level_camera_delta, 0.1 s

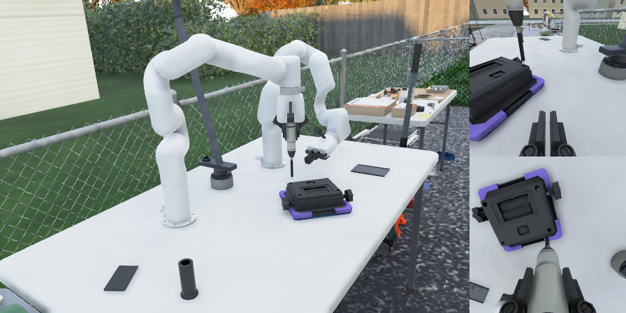R 185 405 1415, 0 100 0, -99 0 14, 34. L 287 577 1600, -71 27 -65, -68 0 74, 5. Camera 677, -2 32 95, 100 7 0

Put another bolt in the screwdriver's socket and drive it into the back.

R495502490500500500466 L500500500500500500503
